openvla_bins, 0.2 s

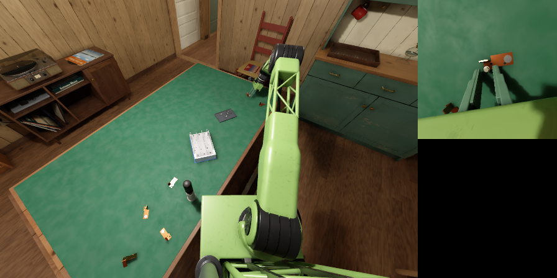R 357 -374 1270, -34 61 71, 2 -75 66, 22. Base. Head 0 54. Camera 815, 0 -59 -81

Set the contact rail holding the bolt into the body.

126 128 128 133 147 118 55 128 128 128 128 128
